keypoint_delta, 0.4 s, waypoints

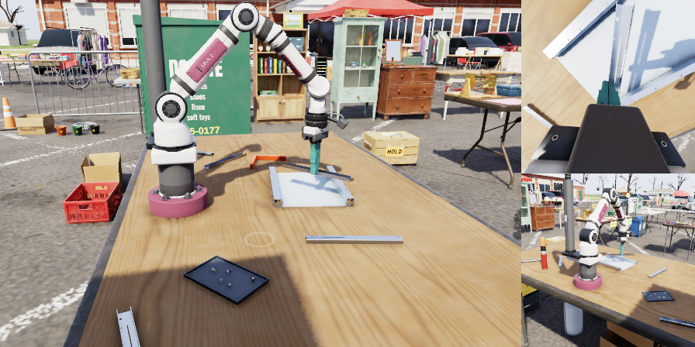R 163 370 1125, 0 100 -1, 62 1 78, 0. Camera 455, 0 32 95, 100 0 0

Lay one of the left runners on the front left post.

R493510591509500499491500507
